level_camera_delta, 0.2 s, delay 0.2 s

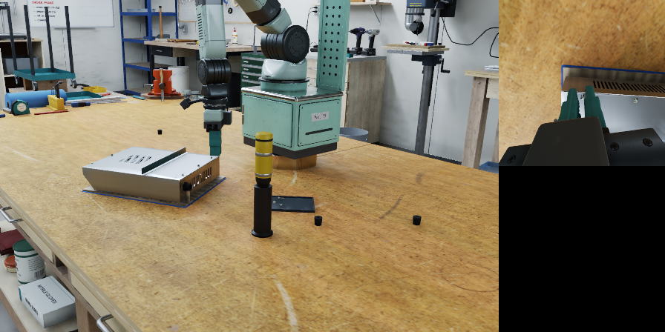R -92 364 1356, 1 100 0, -10 0 -100, 12. Camera 1217, 0 29 96, 100 -1 0

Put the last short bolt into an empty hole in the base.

R504488497500498500502
